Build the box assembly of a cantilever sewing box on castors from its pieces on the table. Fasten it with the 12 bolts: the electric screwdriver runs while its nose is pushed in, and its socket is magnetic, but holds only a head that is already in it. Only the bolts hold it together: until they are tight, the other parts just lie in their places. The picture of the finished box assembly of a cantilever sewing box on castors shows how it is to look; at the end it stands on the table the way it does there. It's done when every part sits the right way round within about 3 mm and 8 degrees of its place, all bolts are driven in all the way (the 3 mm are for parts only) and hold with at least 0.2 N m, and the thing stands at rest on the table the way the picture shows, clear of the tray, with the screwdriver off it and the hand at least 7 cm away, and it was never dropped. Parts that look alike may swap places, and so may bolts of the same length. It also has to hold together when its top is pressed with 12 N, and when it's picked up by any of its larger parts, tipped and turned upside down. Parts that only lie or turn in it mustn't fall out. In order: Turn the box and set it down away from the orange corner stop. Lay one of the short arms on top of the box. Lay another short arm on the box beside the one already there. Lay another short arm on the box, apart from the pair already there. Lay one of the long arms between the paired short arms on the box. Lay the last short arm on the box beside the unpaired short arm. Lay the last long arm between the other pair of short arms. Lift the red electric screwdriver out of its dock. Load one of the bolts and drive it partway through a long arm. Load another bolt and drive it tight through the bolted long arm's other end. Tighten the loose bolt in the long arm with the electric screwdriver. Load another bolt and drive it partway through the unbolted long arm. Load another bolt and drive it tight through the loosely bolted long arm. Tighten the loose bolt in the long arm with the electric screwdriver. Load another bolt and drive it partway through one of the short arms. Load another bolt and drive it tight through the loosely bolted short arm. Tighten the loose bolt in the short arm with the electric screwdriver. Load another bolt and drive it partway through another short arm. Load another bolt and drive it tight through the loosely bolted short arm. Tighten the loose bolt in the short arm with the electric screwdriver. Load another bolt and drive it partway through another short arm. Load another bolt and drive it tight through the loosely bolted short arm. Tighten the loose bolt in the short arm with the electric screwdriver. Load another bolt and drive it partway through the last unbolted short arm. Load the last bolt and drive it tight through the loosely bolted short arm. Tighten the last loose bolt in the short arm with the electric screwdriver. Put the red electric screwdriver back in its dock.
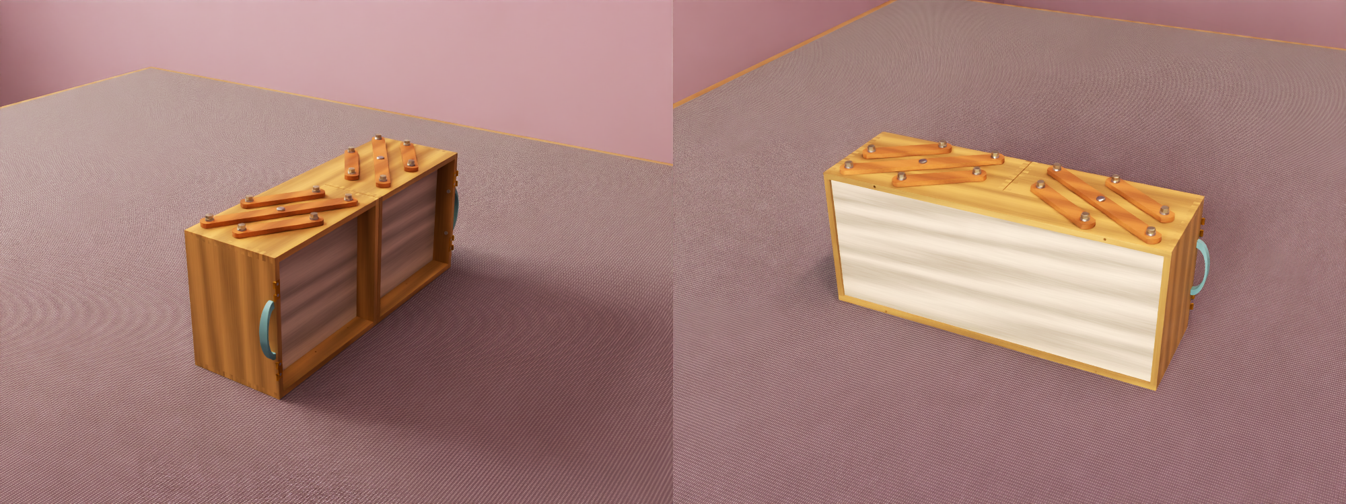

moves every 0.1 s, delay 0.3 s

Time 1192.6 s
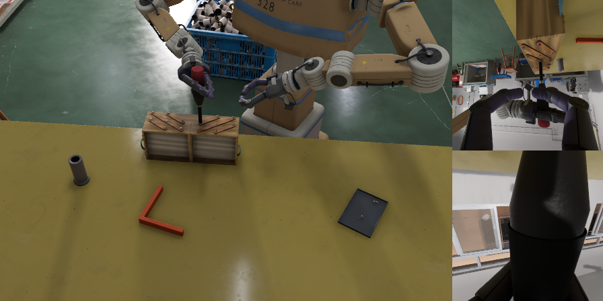C544 R483682488517498402598497517000t500524642i500531657e439677604 L512699510416550521476500403011t500514630i500486631e623652479

R501503501498500500500t515533466i486438476
R501500502499500500500t515533466i486438476
R500497502499500500500t515533466i486438476
R501495501499500500500t515533466i486438477
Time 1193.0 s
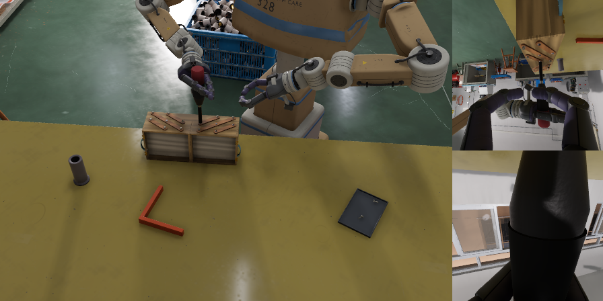C544 R483682488517498402598497517000t500524642i500531657e439677604 L512699510416550521476500403011t500514630i500486631e623652479

R502496501499500500500t515533466i486438477
R502497501t515533466i486438477
Rt515533466i486438477
Rt515533466i486438477
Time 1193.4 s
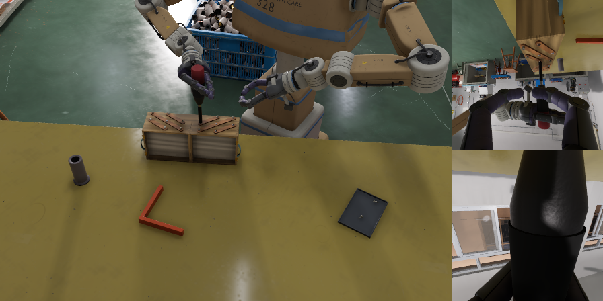C544 R483681488517500401598497517000t500524642i500530657e439676604 L512700510416550521476500403011t500514630i500486631e623652479

Rt515533466i486438477
Rt515533466i486438477
Rt515533466i486438477
Rt515533466i486438477
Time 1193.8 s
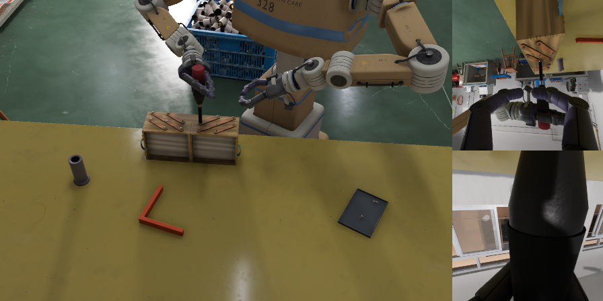C544 R484681488517499401598497517000t500524642i500531657e439676604 L512699510416550521476500403011t500514630i500486631e623652479

Rt515533466i486438477
Rt515533466i486438477
Rt515533466i486438477
Rt515533466i486438477
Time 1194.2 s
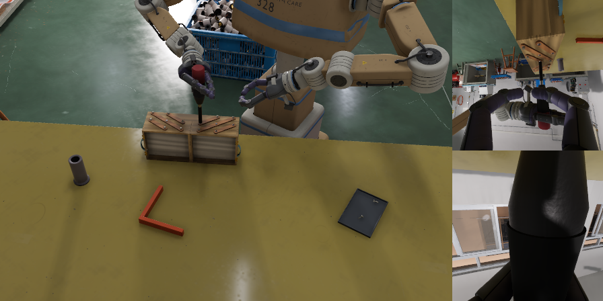C544 R484681488517499401598497517000t500524642i500531657e439676604 L512699510416550521476500403011t500514630i500486631e623652479

Rt515533466i486438477
Rt515533466i486438477
Rt515533466i486438477
Rt515533466i486438477
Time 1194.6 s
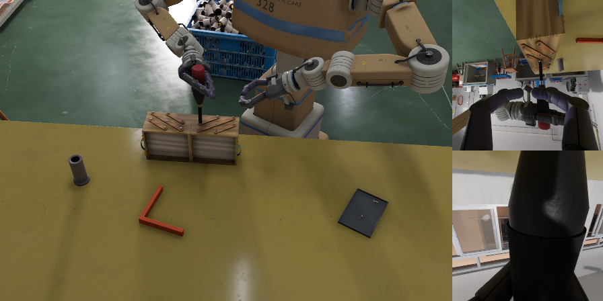C544 R484681488517499401598497517000t500524642i500531657e439676604 L512699510416550521476500403011t500514630i500486631e623652479

Rt515533466i486438477
Rt515533466i486438477
Rt515533466i486438477
Rt515533466i486438476
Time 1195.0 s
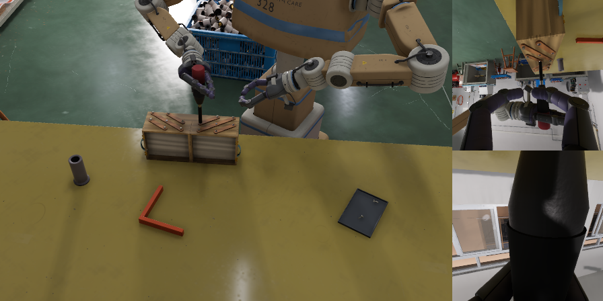C544 R484681488517499401598497517000t500524642i500531657e439676604 L512699510416550521476500403011t500514630i500486631e623652479

Rt515533466i486438476
Rt515533466i486438477
Rt515533466i486438477
Rt515533466i486438477
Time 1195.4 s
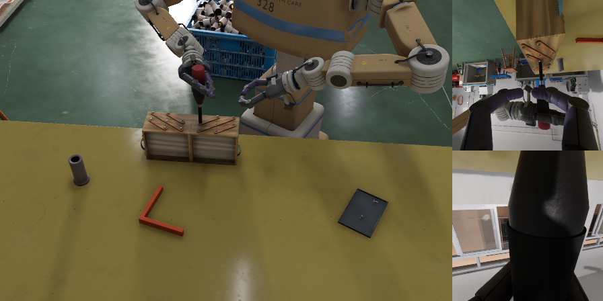C544 R484681488517499401598497517000t500524642i500530657e439676604 L512699510416550521476500403011t500514630i500486631e623652479

Rt515533466i486438477
Rt515533466i486438477
Rt515533466i486438477
Rt515533466i486438477
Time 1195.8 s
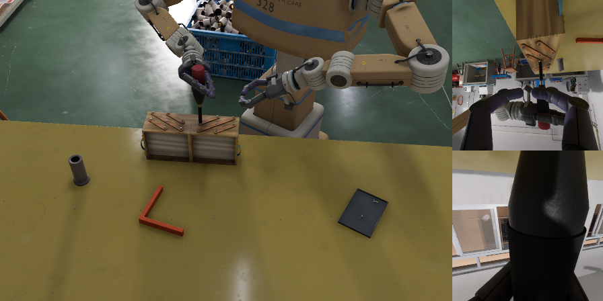C544 R484681488517499401598497517000t500524642i500531657e439676604 L512699510416550521476500403011t500514630i500486631e623652479

Rt515533466i486438477
Rt515533466i486438477
Rt515533466i486438477
Rt515533466i486438477
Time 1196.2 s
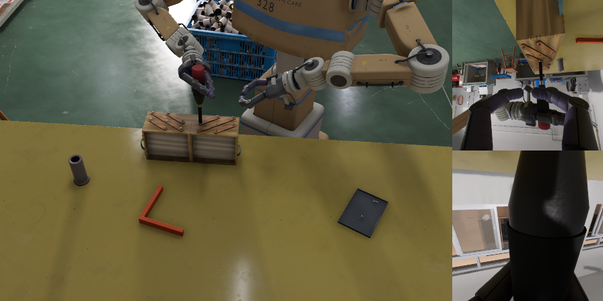C544 R484681488517499401598497517000t500524642i500531657e439676604 L512699510416550521476500403011t500514630i500486631e623652479

Rt515533466i486438477
Rt515533466i486438477
Rt515533466i486438477
Rt515533466i486438477
Rt515533466i486438477
Rt515533466i486438476
Rt515533466i486438476
Rt515533466i486438477
Rt515533466i486438477
Rt515533466i486438477
Rt515533466i486438477 L503500499502498498500
Rt515533466i486438477 L508502495506495495500
R501498501501500500500t515533466i486438477 L515506489512490490500e508491500
R502499499503500501500t515533466i486438477 L523510482519485485500
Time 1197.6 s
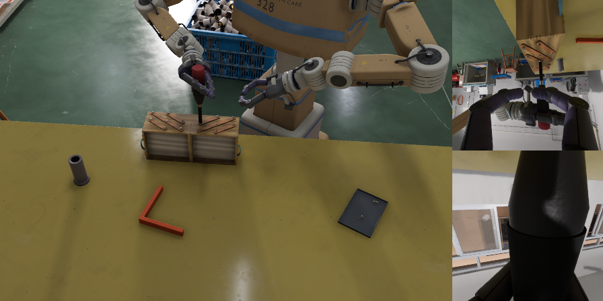C544 R484681488517499401598497517000t500524642i500531657e439676604 L512699510416550521476500403011t500514630i500486631e623652479

R504501494506500502500t515533466i486438477 L529513476524480482500
R507504489510500504500t515533466i486438477 L531515474526477480500t500499500i500501500
R509507485513500506500t515533466i486438477 L531515473525475480500
R509510482516500507500t515533466i486438477 L532515473524474480500
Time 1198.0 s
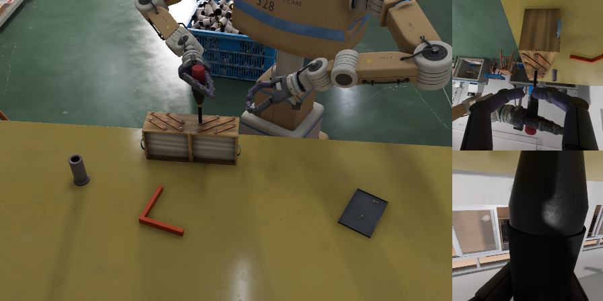C544 R484681488517500402598497517000t500524642i500531657e439675603 L518702505420557519490519402011t500514630i500486631e627649480

R509512482517500508500t515533466i486438477 L533515474523472480500
R509513482517500508500t515533466i486438477e508475467 L533515475522471480500e505491501
R507512485515501506500t515533466i486438477 L532516474520470480500
R505509489512501505500t515533466i486438477 L532516473519469481500
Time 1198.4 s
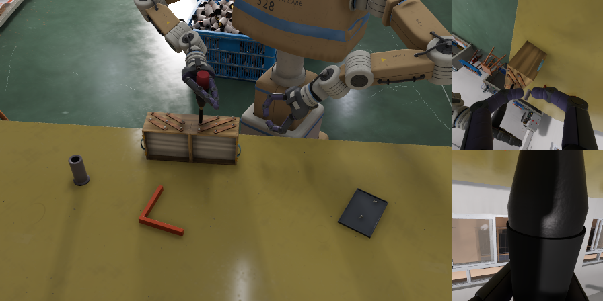C544 R487685482517517403598502518000t500524642i500531657e440669596 L532710494431571517532550420010t500514630i500487631e634646481

R503502494508500503500t515533466i486438476 L532516474517468481500
R502494499504500501500t515533466i486438476 L532516474516466481500
R500487500501500500500t515533466i486438477 L532515474514465482500
R500484499499500500500t515533466i486438477 L533514476512465483500
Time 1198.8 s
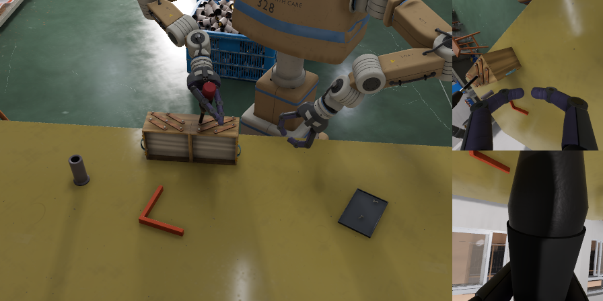C544 R490691475514538408598508518000t500524642i500531657e444661584 L546717483446583514573555460009t500514630i500487631e637644482

R501480494496499498500t515533466i486438477 L534515475511464482500
R503477489493498496500t515533466i486438477 L533515474509464483500e489498497
R503476484490497495500t515533466i486438477 L532516473507463483500
R504475480488497494500t515533466i486438477 L531516474505463484500
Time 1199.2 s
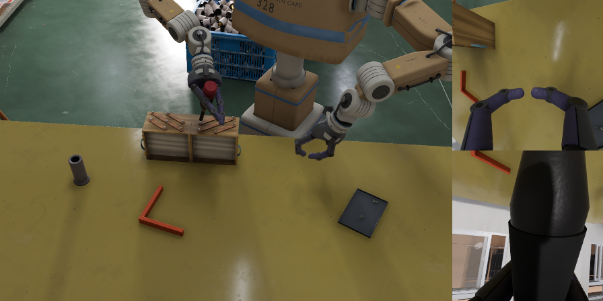C544 R491688473513540409598509518000t500524642i500531657e445659582 L560724472462592510592537513009t500514630i500487631e637644482

R504476480488497494500t515533466i486438477 L531518475503463485500
R504474480487496494500t515533466i486438477 L531517475502462485500
R504474481487496494500t515533466i486438477 L530517475500462485500
R504476482488497494500t515533466i486438477 L529516475498462486500
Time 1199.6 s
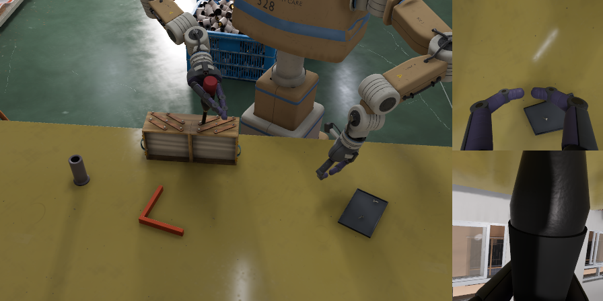C544 R492678466519526405598505521000t500524642i500531657e447659581 L575732461479598507577512563009t500514630i500487631e633644481

R503480486490497495500t515533466i486438477 L527517478497465487500
R502486491493498497500t515533466i486438477 L523517481496471489500
R500491497497499498500t515533466i486438477 L516515488497480492500
Rt515533466i486438477 L508511495498490496500
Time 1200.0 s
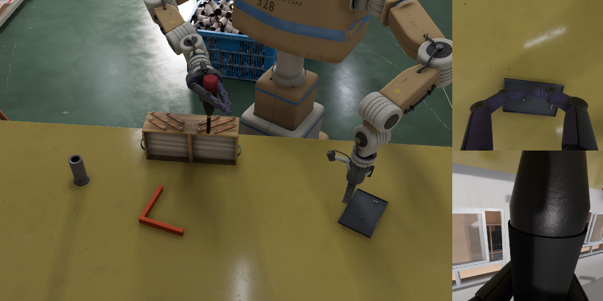C544 R495668457526507404597500526000t500524642i500531657e452662577 L588740449497600503533498594009t500514630i500487631e627648480

R499497502t515533466i486438477 L503507499
Rt515533466i486438477
Rt515533466i486438477 L500499501499500500500
Rt515533466i486438477
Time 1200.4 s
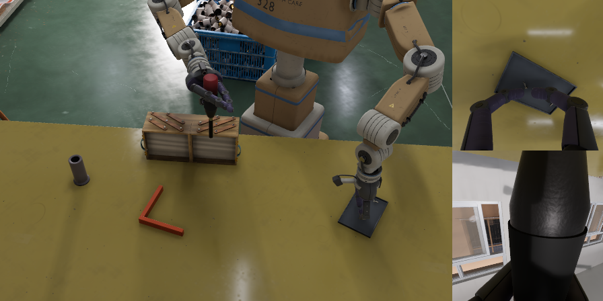C544 R495665454528500404596498528000t500524642i500531657e455663575 L596746443508600501502499600009t500514630i500487631e621652479

Rt515533466i486438476
Rt515533466i486438476
Rt515533466i486438477
Rt515533466i486438477
Rt515533466i486438477
Rt515533466i486438477
Rt515533466i486438477
Rt515533466i486438477
Rt515533466i486438477
Rt515533466i486438477
Rt515533466i486438477
Rt515533466i486438477
Rt515533466i486438477
Rt515533466i486438477
Rt515533466i486438477
Rt515533466i486438477
Rt515533466i486438477
Rt515533466i486438477
Rt515533466i486438477
Rt515533466i486438476
Rt515533466i486438476
Rt515533466i486438477
Rt515533466i486438477
Rt515533466i486438477
Rt515533466i486438477
Rt515533466i486438477
Rt515533466i486438477
Rt515533466i486438477
Rt515533466i486438477
Rt515533466i486438477
Rt515533466i486438477
Rt515533466i486438477
Rt515533466i486438477
Rt515533466i486438477
Rt515533466i486438477
Rt515533466i486438477
Rt515533466i486438477
Rt515533466i486438477
Rt515533466i486438477
Rt515533466i486438476
Rt515533466i486438476
Rt515533466i486438477
Rt515533466i486438477
Rt515533466i486438477
Rt515533466i486438477
Rt515533466i486438477
Rt515533466i486438477
Rt515533466i486438477
Rt515533466i486438477
Rt515533466i486438477
Rt515533466i486438477
Rt515533466i486438477
Rt515533466i486438477
Rt515533466i486438477
Rt515533466i486438477
Rt515533466i486438477
Rt515533466i486438477
Rt515533466i486438477
Rt515533466i486438476
Rt515533466i486438476
Rt515533466i486438477
Rt515533466i486438477
Rt515533466i486438477
Rt515533466i486438477
Rt515533466i486438477
Rt515533466i486438477
Rt515533466i486438477 L500500502
Rt515533466i486438477 L501503501
Rt515533466i486438477 L502507501
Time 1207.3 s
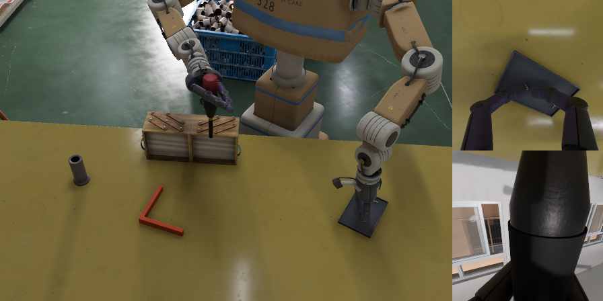C544 R495665454528500404596498528000t500524642i500531657e455663575 L596748443509600500501500600009t500514630i500487631e621653479

Rt515533466i486438477 L502508501
Rt515533466i486438477 L502507501
Rt515533466i486438477 L502506501
Rt515533466i486438477 L501505501
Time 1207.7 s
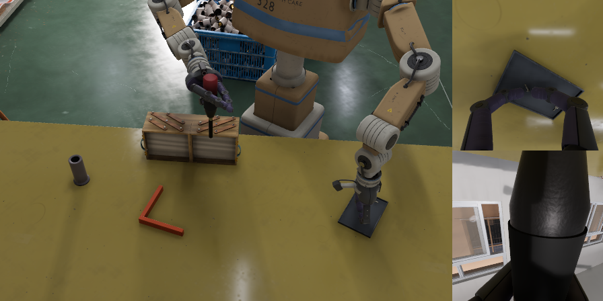C544 R495665454528500404596498528000t500524642i500531657e455663575 L597750443509600500501499600009t500514630i500487631e620654480

Rt515533466i486438477 L500504502
Rt515533466i486438477 L500502502
Rt515533466i486438477 Lt500497500i500504500
Rt515533466i486438477 Lt500496500i500505500
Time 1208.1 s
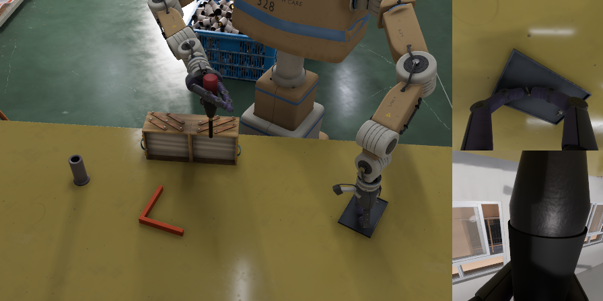C544 R495665454528500404596498528000t500524642i500531657e455663575 L597754442509600500501499600009t500514630i500487631e619656480

Rt515533466i486438477 L500498503
Rt515533466i486438476 Lt500497501i500504501
Rt515533466i486438476 Lt500497501i500504501
Rt515533466i486438477 Lt500497501
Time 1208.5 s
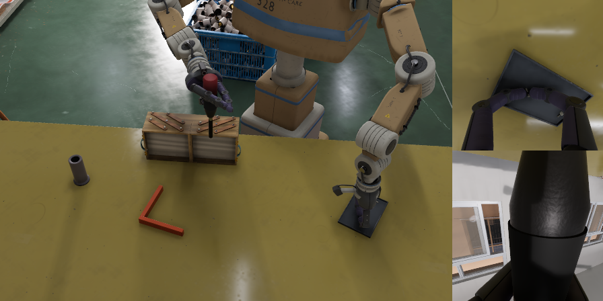C544 R495665454528500404596498528000t500524642i500531657e455663575 L597754442509600500501500600002t500510629i500491630e618657480

Rt515533466i486438477 L500499502i500501500
Rt515533466i486438477 Lt500500499i500503498
Rt515533466i486438477 L500499502
Rt515533466i486438477 L500498502
Rt515533466i486438477
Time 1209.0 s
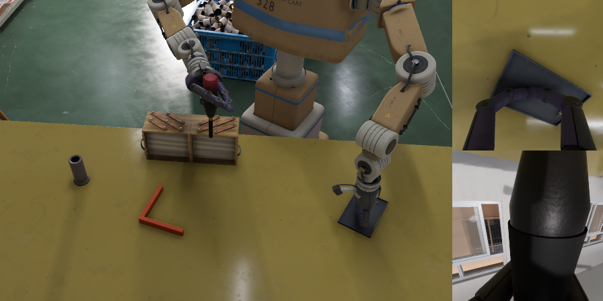C544 R495665454528500404596498528000t500524642i500531657e455663575 L597754442509600500501500600000t500508630i500494631e618657480

Rt515533466i486438477 Lt500499499
Rt515533466i486438477 Lt500498499
Rt515533466i486438477
Rt515533466i486438477
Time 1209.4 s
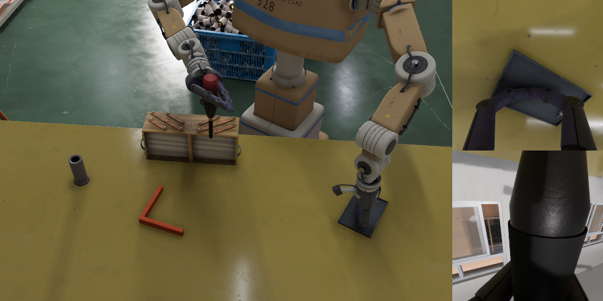C544 R495665454528500404596498528000t500524642i500531657e455663575 L597754442509600500502500600000t500508630i500494630e618657480

Rt515533466i486438477 Le501522504
Rt515533466i486438477
Rt515533466i486438477
R500496502500500500500t515533466i486438477
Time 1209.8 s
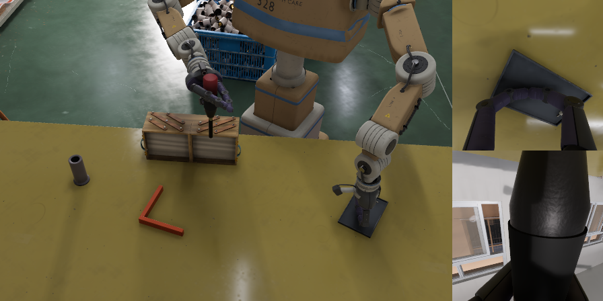C544 R495665454528500404596498528000t500524642i500531657e455663575 L597754442509600500501500600000t500508629i500494630e618657480

Rt515533466i486438477
R500498502t515533466i486438477 L500496503
Rt515533466i486438477 L500494503
Rt515533466i486438477 L501488502
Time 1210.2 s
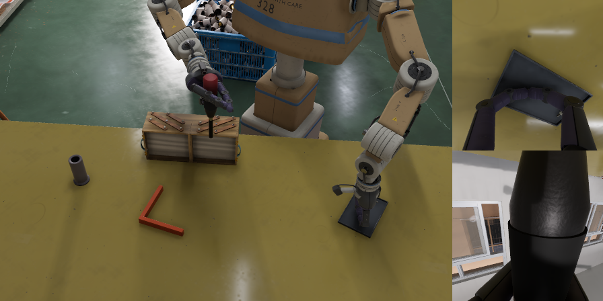C544 R495664454528500404596498528000t500524642i500531657e454664575 L597754442508600500502500600000t500508629i500494630e620662481

Rt515533466i486438476 L501482502
Rt515533466i486438476 L500482502e500489498
Rt515533466i486438477 L500486502
Rt515533466i486438477 L500492502
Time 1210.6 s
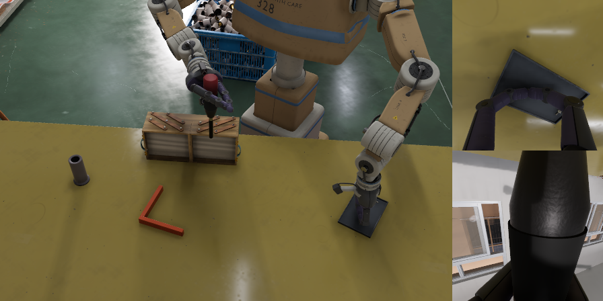C544 R495665454528500404596498528000t500524642i500531657e454664575 L597752442509600500502500600000t500508629i500494630e621661481

Rt515533466i486438477
Rt515533466i486438477
Rt515533466i486438477
Rt515533466i486438477
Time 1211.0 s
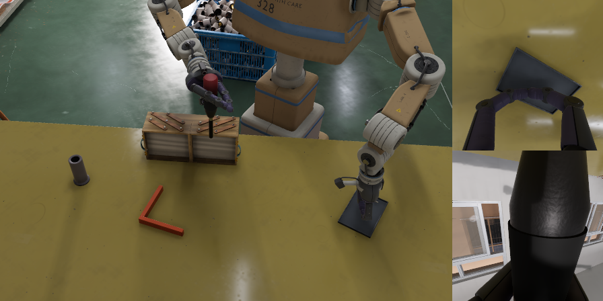C544 R495665454528499404596498528000t500524642i500531657e454664575 L597747442509600500501500600000t500508629i500494630e622658480

Rt515533466i486438477
Rt515533466i486438477
Rt515533466i486438477
Rt515533466i486438477
Rt515533466i486438477
Rt515533466i486438477
Rt515533466i486438477
Rt515533466i486438477
Rt515533466i486438477 L500497502
Rt515533466i486438477 L500495503500501500500
Rt515533466i486438477 L499493503500503500500e496494499
Rt515533466i486438476 L495490504500508500500
Rt515533466i486438476 L490489505501515500500e491488497
Rt515533466i486438477 L485489508502524500500e487485496
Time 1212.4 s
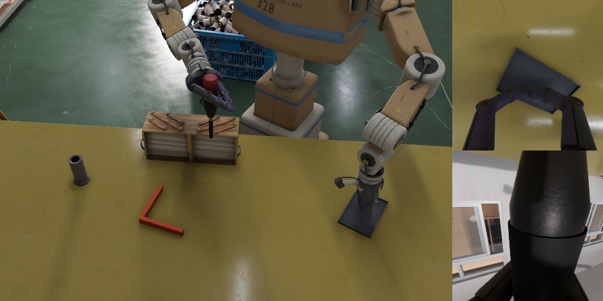C544 R495665454528500404596498528000t500524642i500531657e454664575 L597746442509600500502499600000t500508629i500494630e622657480

Rt515533466i486438477 L481489509503531500500e483482497
Rt515533466i486438477 L478490509503536500500e478480497
Rt515533466i486438477 L476491509503539500500
Rt515533466i486438477 L476490509504540500500
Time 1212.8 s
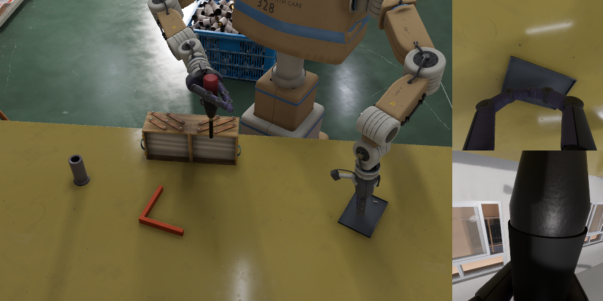C544 R495665454528500404596498528000t500524642i500530657e454664575 L593743444509600500523498597000t500508629i500494630e621652479

Rt515533466i486438477 L477490509504539500500e477490500
Rt515533466i486438477 L476490509503539500500
Rt515533466i486438477 L475489510503540500500t500499500
Rt515533466i486438477 L476489510504539500500
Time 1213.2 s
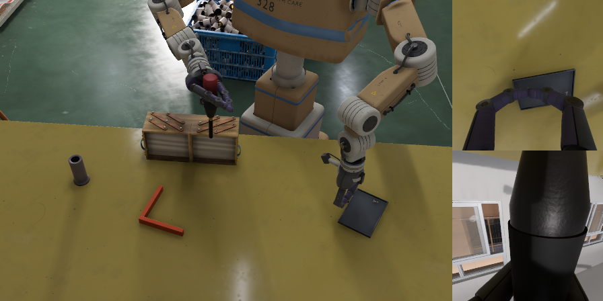C544 R495665454528499404596498528000t500524642i500531657e455663575 L584740446508600500570494571000t500508629i500494630e614646478

Rt515533466i486438477 L477490510504539500500
Rt515533466i486438477 L476490510503540500500
Rt515533466i486438477 L476490510503540502500
Rt515533466i486438477 L477490509502540504500
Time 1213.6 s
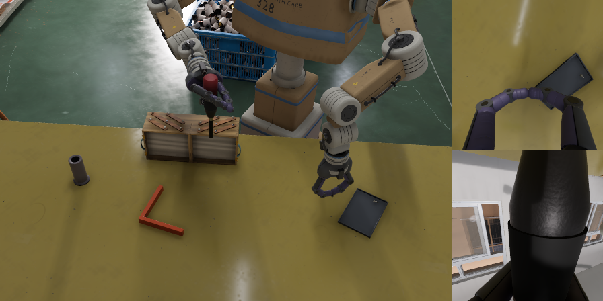C544 R495664454528499404596498528000t500524642i500531657e454664575 L574736449508600500597492522000t500508630i500494630e606641479

Rt515533466i486438477 L477490509502540506500
Rt515533466i486438477 L477490510501540510500
Rt515533466i486438477 L477490510500539513500
Rt515533466i486438477 L478490509499539516500
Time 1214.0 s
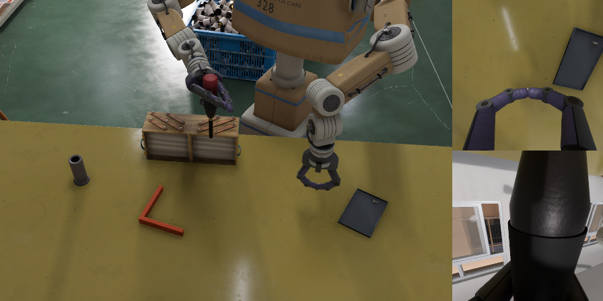C544 R495665454528499404596498528000t500524642i500531657e455664575 L564733452506600500593495465000t500508630i500494630e600638480

R500498502t515533466i486438477 L478490508498539517500
Rt515533466i486438476 L479490508496538518500e517496498
Rt515533466i486438476 L478490508493537519500
Rt515533466i486438477 L478490508492532520500
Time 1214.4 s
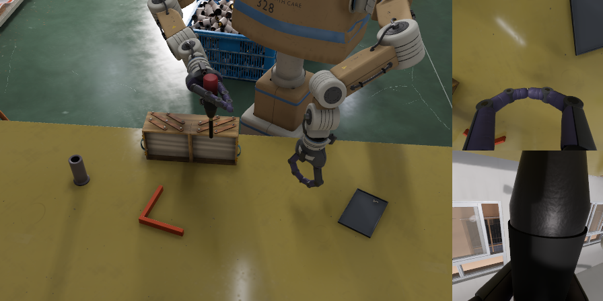C544 R495665454528499404596498528000t500524642i500531657e455664575 L553729455489599501558507419000t500508630i500494630e604634479

Rt515533466i486438477 L478492508493527520500
Rt515533466i486438477 L478492509495519519500
Rt515533466i486438477 L478492510497512519500
Rt515533466i486438477 L478492510500505519500
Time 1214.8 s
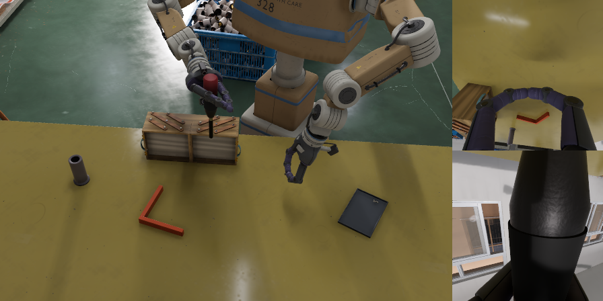C544 R495665454528499404596498528000t500524642i500530657e455663575 L543726458465594504507507401000t500508630i500494630e612633479

Rt515533466i486438477 L477492510502502519500
Rt515533466i486438477 L478492509503500518500
Rt515533466i486438477 L478493508503500518500
Rt515533466i486438477 L477492508503499519500
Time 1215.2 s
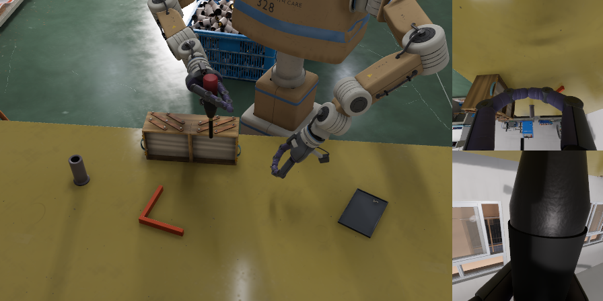C544 R495665454528500404596498528000t500524642i500531657e455663575 L533723461443582509486501401000t500508630i500494630e619638478

Rt515533466i486438477 L477491508503499519500
Rt515533466i486438477 L477491509503499518500
Rt515533466i486438477 L477492510503499518500
Rt515533466i486438477 L478493509503499518500
